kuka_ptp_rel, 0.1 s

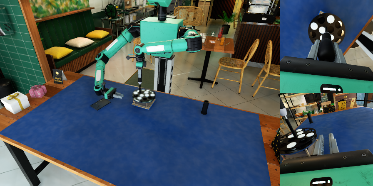R joints 40 39 -64 72 -25 62 -110, 596 -127 123, -1 100 -3, 100 1 0, 14. L joints 100 15 -104 111 -85 76 19, 456 -27 267, 0 -1 -100, -97 -26 0, 35. Torso joints 698. Base. Camera 1598 478 915, -76 -34 -55, -40 91 0

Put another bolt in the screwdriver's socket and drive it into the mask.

L: GRIP(0.1)
